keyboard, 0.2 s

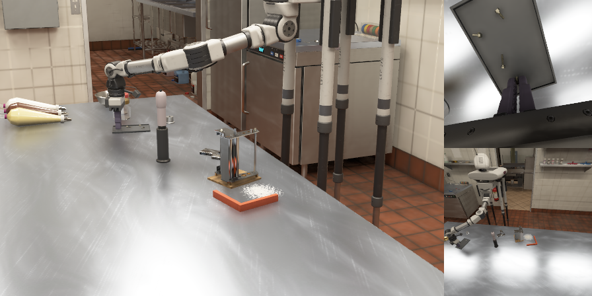R -416 632 2310, 0 100 0, 1 0 -100, 6. Base. Camera 648, 0 30 95, 100 1 0

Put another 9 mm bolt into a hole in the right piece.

> d2 f1 w1 q6 z14
